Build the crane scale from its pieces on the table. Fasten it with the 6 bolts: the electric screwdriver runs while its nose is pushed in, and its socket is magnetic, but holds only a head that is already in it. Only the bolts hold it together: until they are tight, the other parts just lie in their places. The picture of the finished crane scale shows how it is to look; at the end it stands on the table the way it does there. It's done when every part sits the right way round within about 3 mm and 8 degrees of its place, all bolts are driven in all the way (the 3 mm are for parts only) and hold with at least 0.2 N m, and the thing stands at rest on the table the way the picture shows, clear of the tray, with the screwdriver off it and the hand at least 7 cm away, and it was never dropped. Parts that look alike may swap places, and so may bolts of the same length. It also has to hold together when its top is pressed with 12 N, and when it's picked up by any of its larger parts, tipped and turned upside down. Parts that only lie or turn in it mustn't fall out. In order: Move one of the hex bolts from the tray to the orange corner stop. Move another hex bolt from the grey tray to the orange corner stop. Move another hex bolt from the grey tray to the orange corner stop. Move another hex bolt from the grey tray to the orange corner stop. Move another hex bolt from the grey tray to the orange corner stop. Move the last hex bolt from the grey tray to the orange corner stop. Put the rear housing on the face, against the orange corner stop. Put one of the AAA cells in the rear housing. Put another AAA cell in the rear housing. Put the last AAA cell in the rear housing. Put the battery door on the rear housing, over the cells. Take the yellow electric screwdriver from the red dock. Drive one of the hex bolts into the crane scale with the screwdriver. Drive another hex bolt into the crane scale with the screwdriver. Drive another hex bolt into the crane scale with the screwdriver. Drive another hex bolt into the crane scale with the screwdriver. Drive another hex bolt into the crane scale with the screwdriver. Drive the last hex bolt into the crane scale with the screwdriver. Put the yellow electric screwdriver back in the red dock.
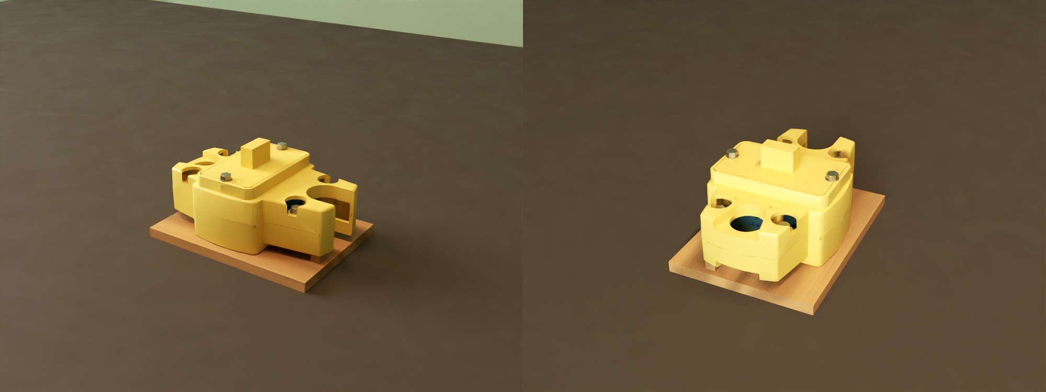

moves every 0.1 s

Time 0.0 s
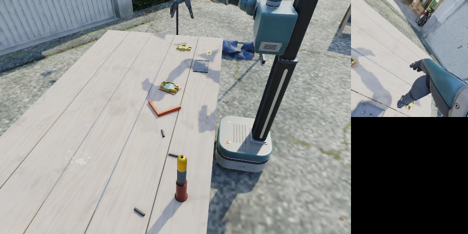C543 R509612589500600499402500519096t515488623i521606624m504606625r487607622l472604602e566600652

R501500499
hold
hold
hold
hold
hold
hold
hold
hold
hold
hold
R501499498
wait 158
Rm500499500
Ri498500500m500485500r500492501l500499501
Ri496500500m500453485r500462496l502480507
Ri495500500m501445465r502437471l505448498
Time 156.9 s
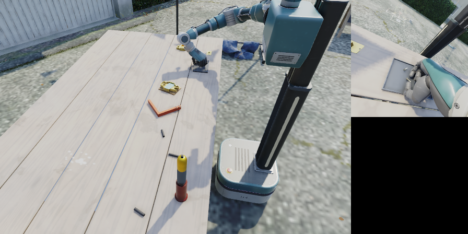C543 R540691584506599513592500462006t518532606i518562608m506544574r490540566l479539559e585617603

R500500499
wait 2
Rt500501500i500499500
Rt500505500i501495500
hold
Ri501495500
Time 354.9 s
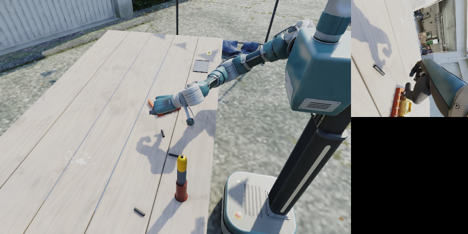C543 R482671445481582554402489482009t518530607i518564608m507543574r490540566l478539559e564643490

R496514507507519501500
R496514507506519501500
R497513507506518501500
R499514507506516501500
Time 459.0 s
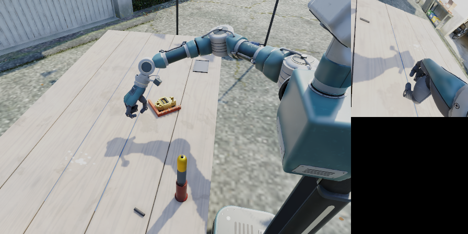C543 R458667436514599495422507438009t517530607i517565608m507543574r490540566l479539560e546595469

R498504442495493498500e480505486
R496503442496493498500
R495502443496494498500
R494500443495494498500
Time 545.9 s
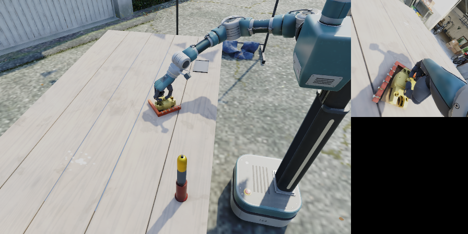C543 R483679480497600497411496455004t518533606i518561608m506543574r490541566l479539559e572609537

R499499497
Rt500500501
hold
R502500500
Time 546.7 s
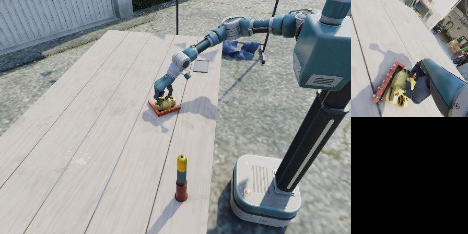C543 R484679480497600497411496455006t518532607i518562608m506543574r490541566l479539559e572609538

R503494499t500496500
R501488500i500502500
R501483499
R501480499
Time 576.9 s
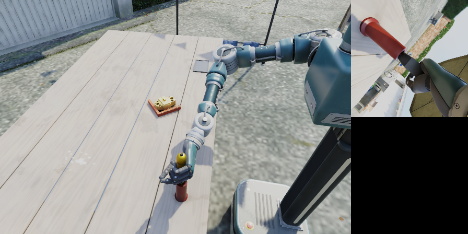C543 R490649348409512460542522412000t514546622i517554624m506542575r490539572l478538570e552612461

R502479499
R502473498500499500500
R502470498
R502466499499500500500
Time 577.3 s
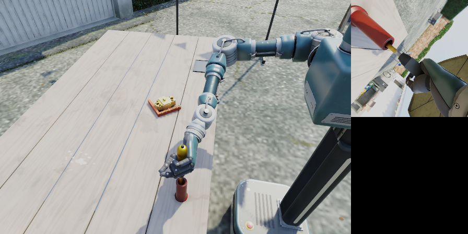C543 R490639348410512459543522412000t514546622i517554624m506542575r490539572l478538570e550602462

R503464500
R503466500499500500500
R503470499499500500500
R503478498499500500500
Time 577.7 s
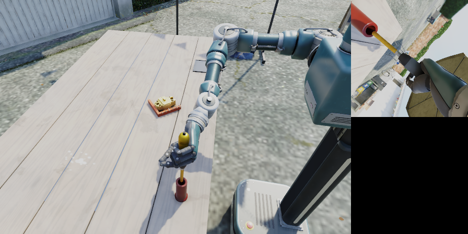C543 R491626348410510459543520412000t514546622i517554624m506542575r490539572l478538570e549591463

R502484499
hold
R501497500
R502499499
hold
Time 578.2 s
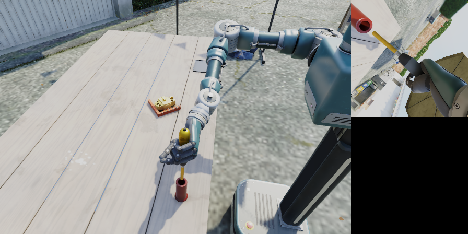C543 R491623348410510459543520412000t514546622i517554624m506542575r490539572l478538570e549588464

hold
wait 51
R501500501501500500500
R501500506504499501500
R501501514508499502500
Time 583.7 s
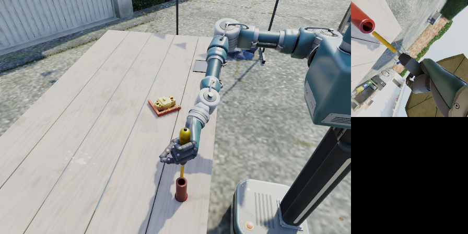C543 R491623349410510458543524413000t514546622i517554624m506542575r490539572l478538570e549587464

R501502523512499504500
R502505530516498505500
R503508536518497506500
R503510539519497506500
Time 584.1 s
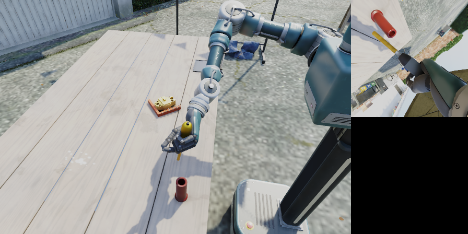C543 R492626362410511458543545422000t514546622i517554624m506542575r490539572l478538570e552573468

R503514540520498506500
R502515540520498506500
R502518540520498506500
R501520541520498506500
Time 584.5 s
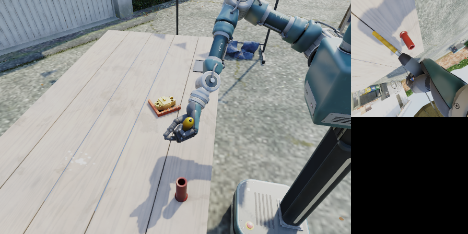C543 R493633379410514458539568438000t514546622i517554624m506542575r490539572l478538570e556560470

R500522542520498506500
R501523542520497506500
R502524543520497506500
R503524543520498506500
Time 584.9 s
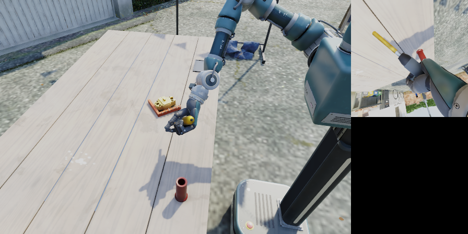C543 R493643396411516458534585460000t514546622i517554624m506542575r490539572l478538570e559553470

R502524542519498506500e501496498
R500524541518498506500e501509514
R501528545518498505500e502522527
R501529548518498505500e503526531
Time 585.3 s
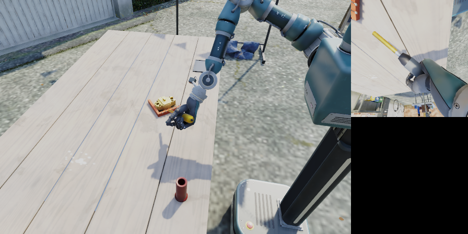C543 R493654415410519460527595484000t514546622i517554624m506542575r490539572l478538570e560555475

R501528548518498506500e505526530
R499525546518498506500e506525527
R499525541516498505500e506524522
R499522534513499504500e505521517
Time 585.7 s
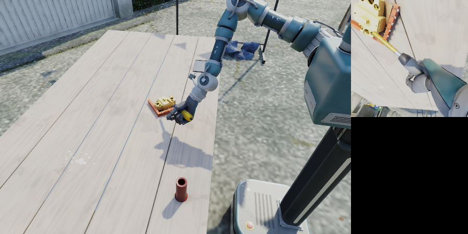C543 R492665433410520462519598506000t514546622i517554624m506542575r490539572l478538570e563566487

R499517521508499502500
R500510510504500501500e501511506
R500503502
hold
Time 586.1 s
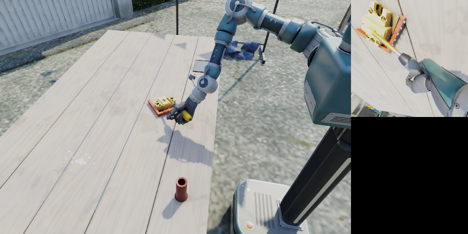C543 R492669437409520463517598511000t514546622i517554624m506542575r490539572l478538570e564572491

hold
hold
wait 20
R501502499
R503505500e501507503
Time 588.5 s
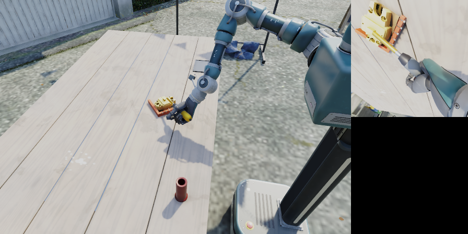C543 R492669437409520463517598510000t514546622i517554624m506542575r490539572l478538570e564572491

R504508501501499499500e502512506
R504510501
R502508500e500512504
R501507498
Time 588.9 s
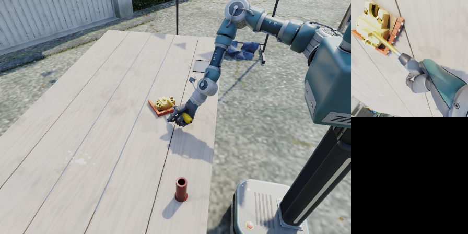C543 R493673438410520462518598511000t514546622i517554624m506542575r490539572l478538570e564577493

R500504499e501509503
R501504499
R502502500
hold
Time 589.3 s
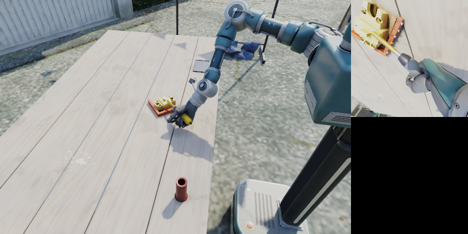C543 R493674438410521462517598511000t514546622i517554624m506542575r490539572l478538570e565580495

hold
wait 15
R500498499e502502503
R501496499
R502493497e504500504
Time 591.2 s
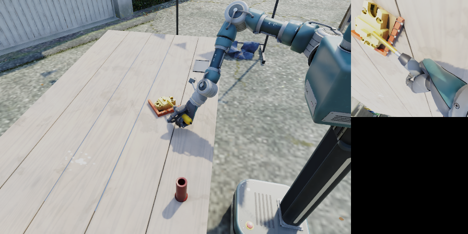C543 R493674438410521462518598512000t514546622i517554624m506542575r490539572l478538570e566581495

R504492494
R507492488e502502503
R511492483e501506503
R517498482e504514506
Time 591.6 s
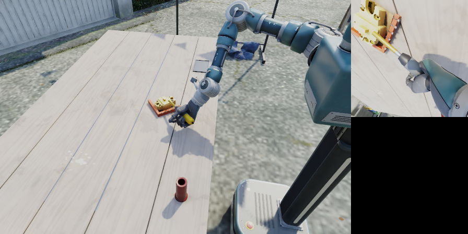C543 R495671434410521462518598511000t514546622i517554624m506542575r490539572l478538570e567582497

R522504485e507520509
R526510493e514528515
R527510500500500500500
R524516504
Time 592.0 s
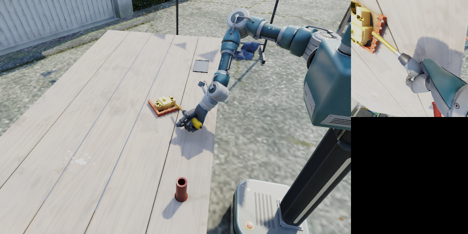C543 R505675431410521462518598511000t514546622i517554624m506542575r490539572l478538570e571592502

R517513502
R510512501500500499500
R505507499
R501503499
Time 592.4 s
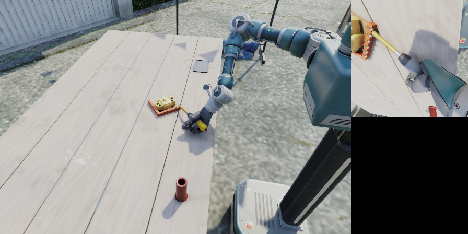C543 R509679432410521462518598510000t514546622i517554624m506542575r490539572l478538570e574596504

hold
hold
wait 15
R501500501
R501502503e505504504
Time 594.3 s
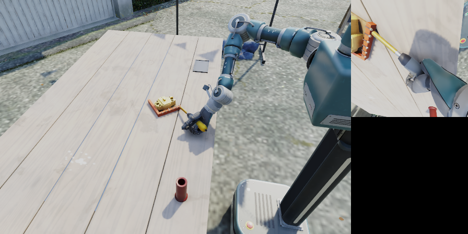C543 R509680432410521462518598510000t514546622i517554624m506542575r490539572l478538570e574596504

R501502504
R501501504e507506505
R500500502
R500500501
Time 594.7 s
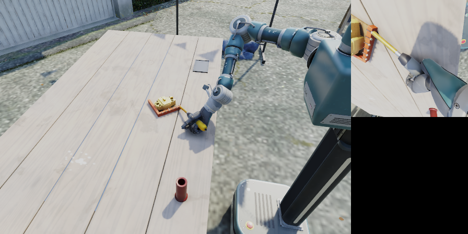C543 R509681434410521462518598510000t514546622i517554624m506542575r490539572l478538570e576599506

R500500500
hold
R500499500
hold
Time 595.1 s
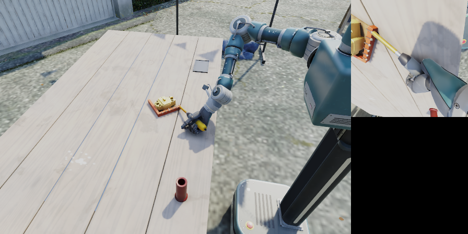C543 R509681434410521462518598510000t514546622i517554624m506542575r490539572l478538570e576599506

hold
R500499501
hold
R501499500
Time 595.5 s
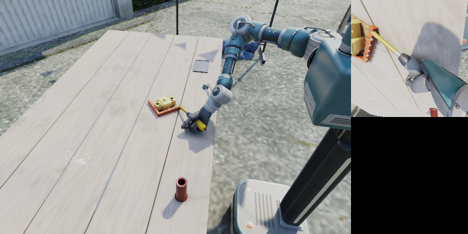C543 R508681435410521463518598511000t514546622i517554624m506542575r490539572l478538569e576599506

hold
hold
R501500499
hold
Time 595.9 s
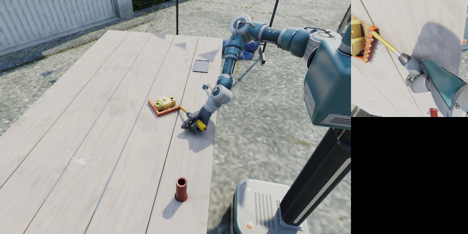C543 R508681435410521462518598511000t514546622i517554624m506542575r490539572l478538569e576599506

hold
hold
hold
R501498499500500501500
R500497498498501507500
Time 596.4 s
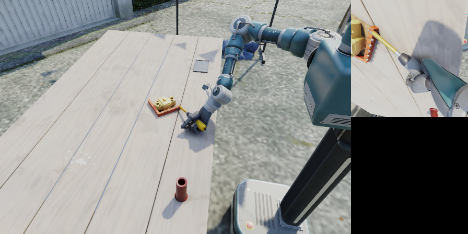C543 R508681435410519462517598510000t514546622i517554624m506542575r490539572l478538569e577599506

R499496498495502512500
R499495499493503516500
R499493501493504517500
R501492501492504517500
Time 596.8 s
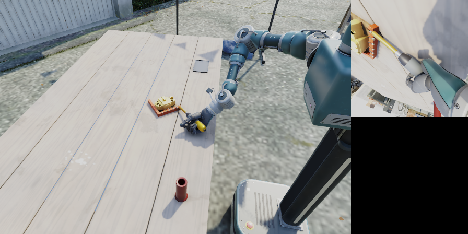C543 R507678435406496466495600500000t514546622i517554624m506542575r490539572l478538569e585611510

R501490500491503516500
R501491501491503516500
R501492501491503516500
R502493503492504516500
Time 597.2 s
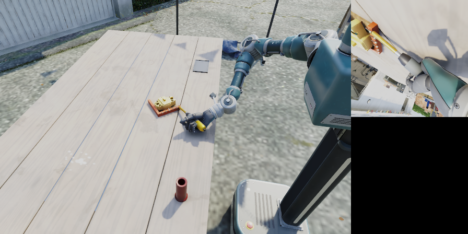C543 R508674436409471472473596488000t514546622i517554624m506542575r490539572l478538569e594623510

R503492502492504516500
R503493502492503516500
R504493501492503516500
R505493502492503516500
